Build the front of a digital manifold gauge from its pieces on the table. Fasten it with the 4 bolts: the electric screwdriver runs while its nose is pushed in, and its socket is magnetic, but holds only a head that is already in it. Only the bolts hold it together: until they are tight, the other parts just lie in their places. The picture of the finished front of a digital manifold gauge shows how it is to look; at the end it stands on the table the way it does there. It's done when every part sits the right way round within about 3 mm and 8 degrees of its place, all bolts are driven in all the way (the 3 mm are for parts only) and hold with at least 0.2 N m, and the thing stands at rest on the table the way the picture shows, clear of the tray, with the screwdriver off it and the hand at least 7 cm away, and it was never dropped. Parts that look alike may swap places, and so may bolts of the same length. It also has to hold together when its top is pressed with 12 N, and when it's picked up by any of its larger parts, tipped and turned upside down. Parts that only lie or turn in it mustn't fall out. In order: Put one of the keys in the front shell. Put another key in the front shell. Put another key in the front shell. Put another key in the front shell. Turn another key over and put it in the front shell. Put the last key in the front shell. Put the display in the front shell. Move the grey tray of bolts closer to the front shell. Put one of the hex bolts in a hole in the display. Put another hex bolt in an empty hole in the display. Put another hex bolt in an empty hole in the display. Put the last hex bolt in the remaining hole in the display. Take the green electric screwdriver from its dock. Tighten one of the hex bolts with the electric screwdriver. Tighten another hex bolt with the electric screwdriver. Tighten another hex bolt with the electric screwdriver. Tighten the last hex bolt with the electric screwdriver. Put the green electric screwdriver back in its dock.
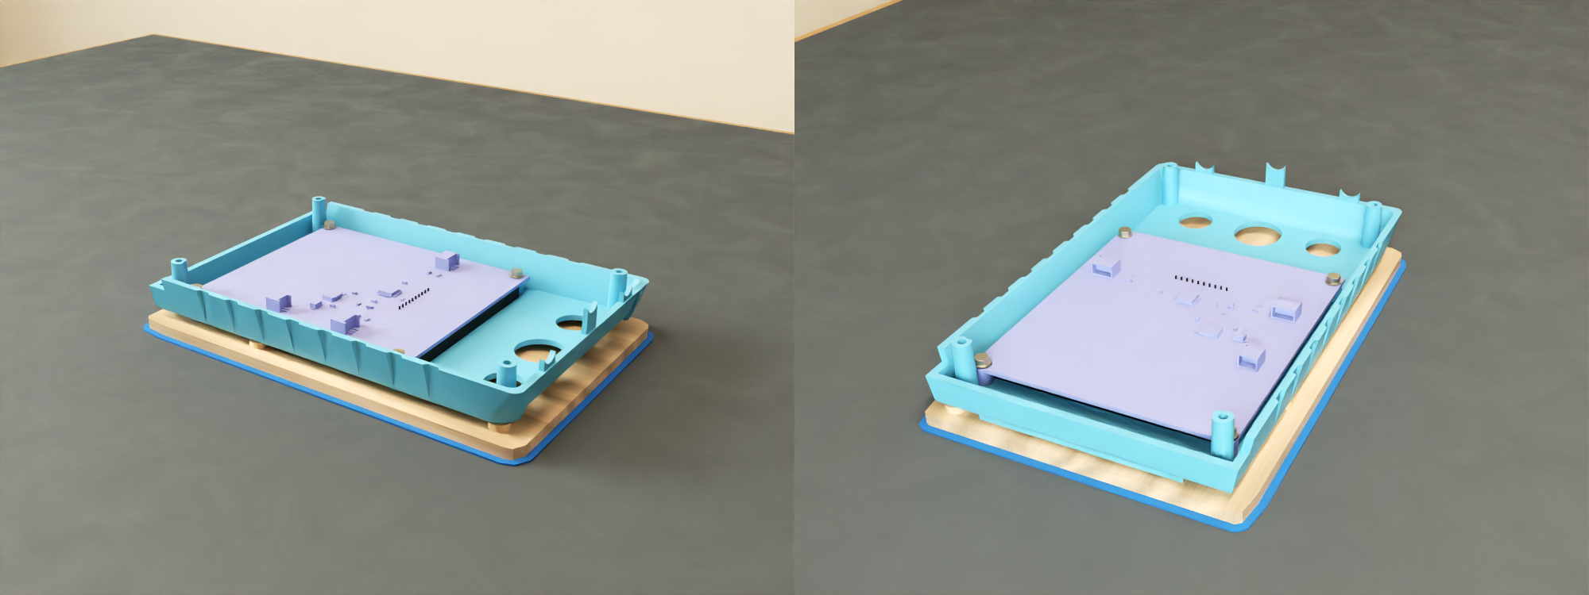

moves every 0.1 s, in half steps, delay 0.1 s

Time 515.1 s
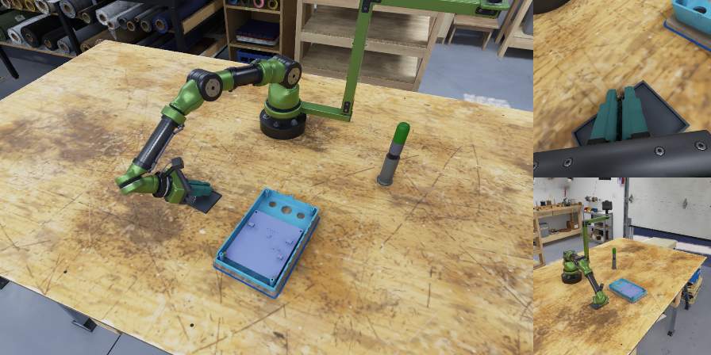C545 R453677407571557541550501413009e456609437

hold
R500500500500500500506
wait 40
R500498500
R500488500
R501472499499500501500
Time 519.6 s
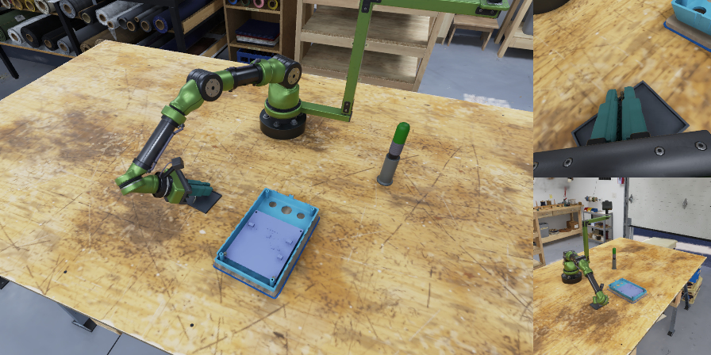C545 R454677407571557541549500413008e456608437

R504450496495500507500
R513438491492500515500
R528452483484502527500e552398510
R541472474478506538500
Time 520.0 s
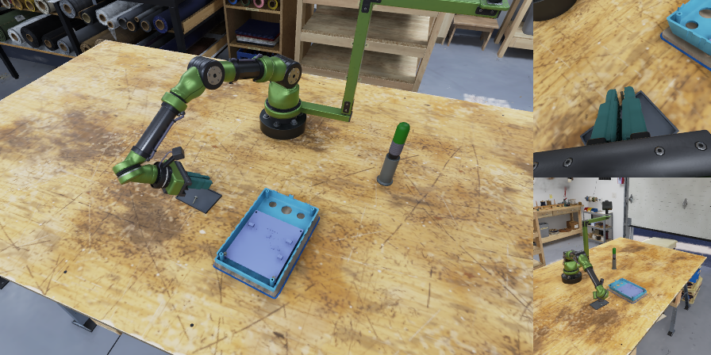C545 R456667406567564538549500413008e462593439

R549484470475508547500
R553488469473508551500
R554492468471506552500
R553496466473506554500
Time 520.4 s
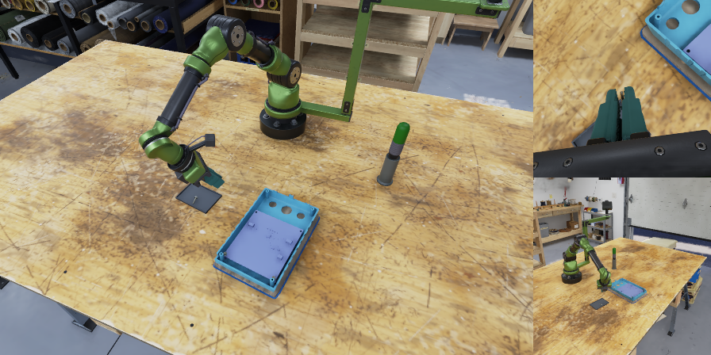C545 R466663400542589521544500410008e481571446

R553498466473506554500
R553500466473506554500
R552500468476508554500
R553498466476508554500
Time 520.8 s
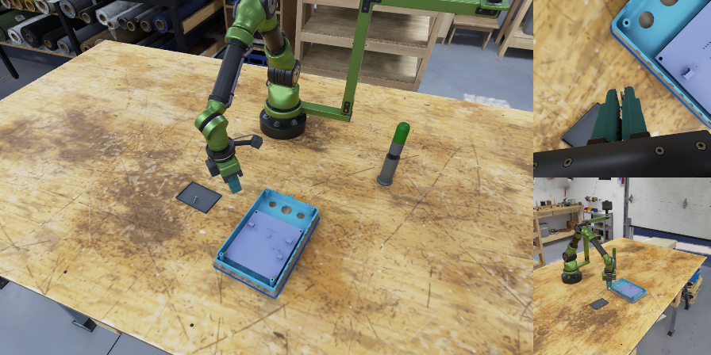C545 R476663394509600503541499409008e495562451

R552500465476506554500
R550504466477506552500
R541514474482504540500
R528526483487502525500
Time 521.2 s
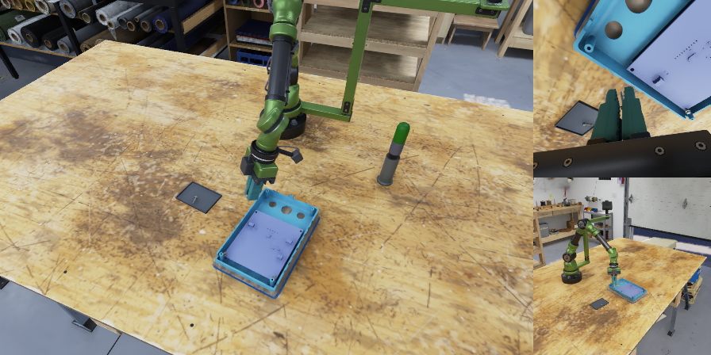C545 R487664387470595487537499407008e513559453

R515530492492502512500
R506526498
R500514500
hold
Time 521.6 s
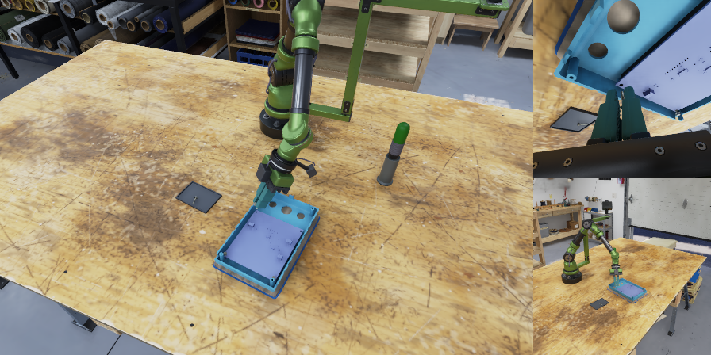C545 R491669384459589482537498407008e521562449

hold
hold
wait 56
R501502501
R503506500
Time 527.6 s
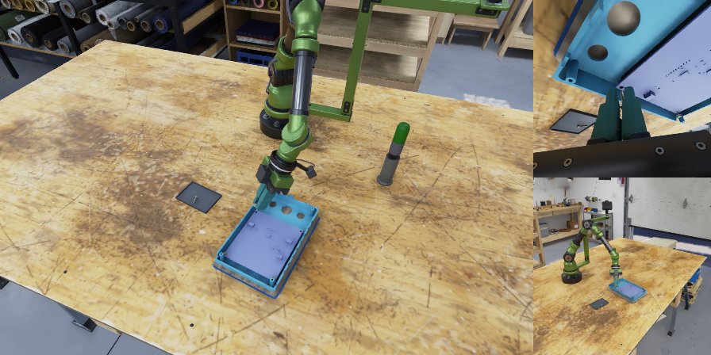C545 R491669384459589482536498407008e521562449

R503508500499500501500
R503506500497500500500
R501506501497500500500
hold
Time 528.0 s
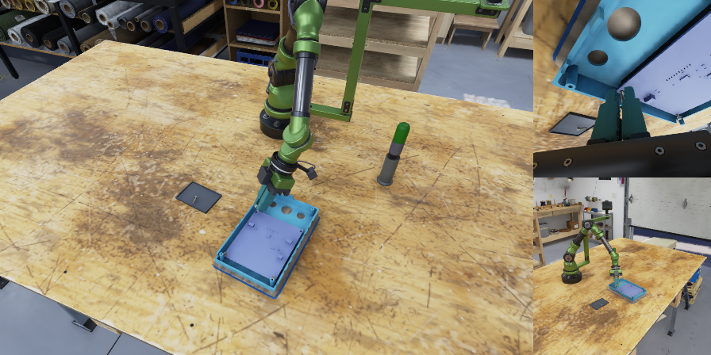C545 R492671385459589480536496407008e522563448

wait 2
R499500501
hold
R499500499
hold
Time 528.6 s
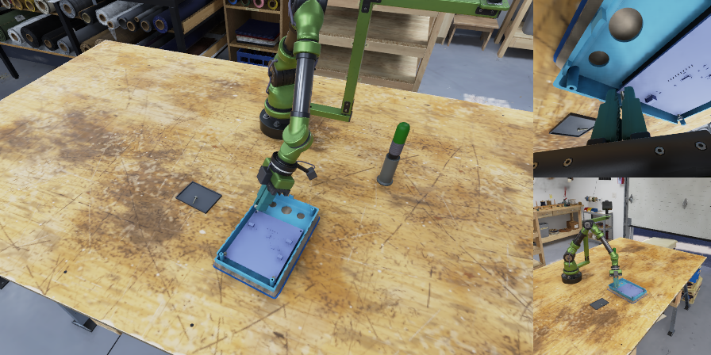C545 R491671385458589480536496407008e522563448

R501500499
hold
R503502500
hold
hold
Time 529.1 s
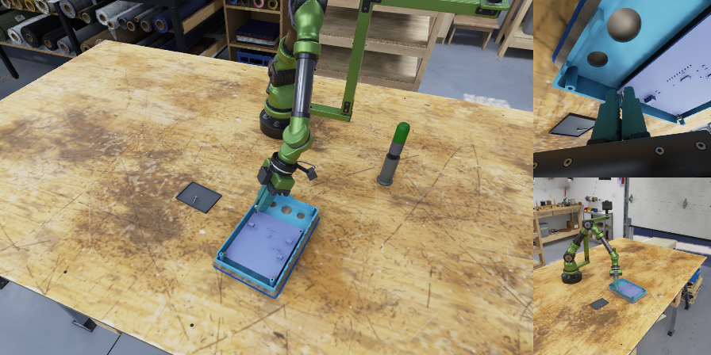C545 R492671384458589480536496407008e522563448

R499500501
R499502501
R500504500
hold
R501502499
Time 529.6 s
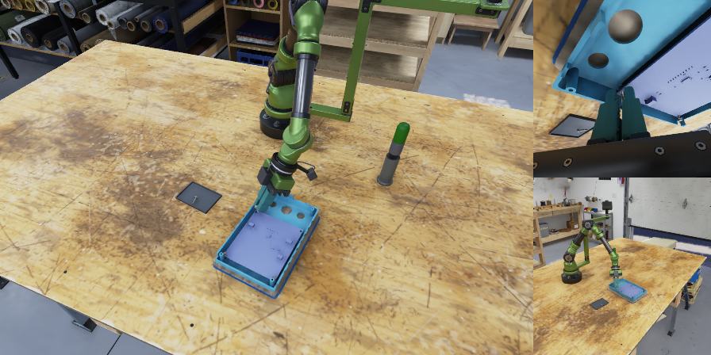C545 R492672385458589480536496407008e522563448

hold
hold
hold
hold
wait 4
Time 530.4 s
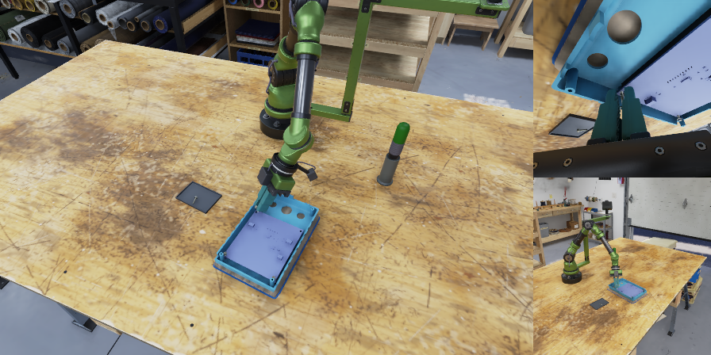C545 R492672384458589480536496407008e522563448

hold
hold
hold
hold
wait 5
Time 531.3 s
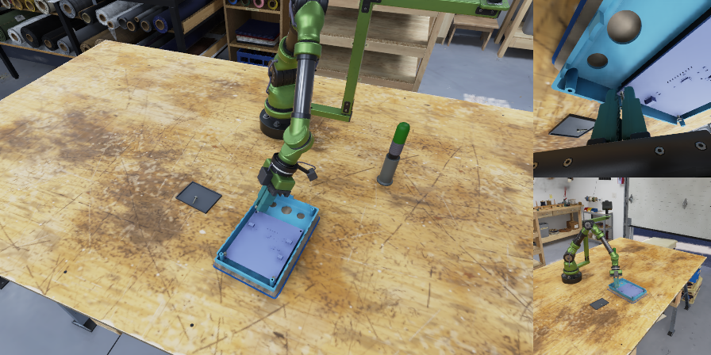C545 R492672384458589480536496407008e522563448

hold
hold
hold
R500502500
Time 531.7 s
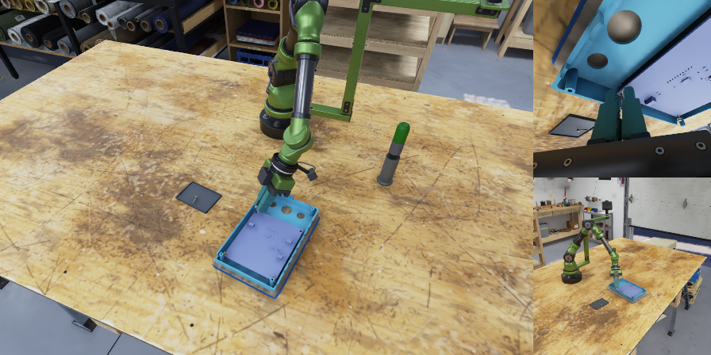C545 R492672384458589480536496407008e522563448

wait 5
R500502500500500500515
R500502500500500500504
hold
hold
hold
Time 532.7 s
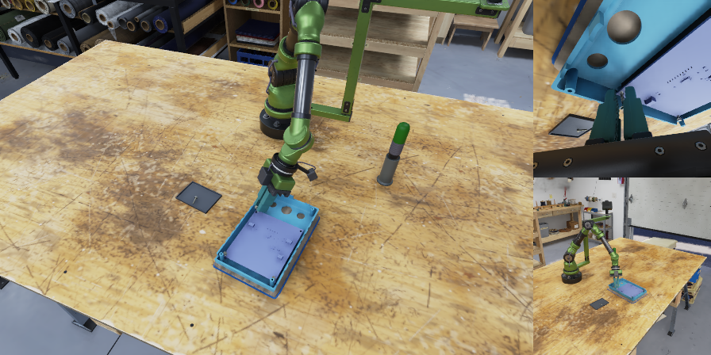C545 R492672384458589480536496407018e523563448

hold
hold
hold
hold
hold
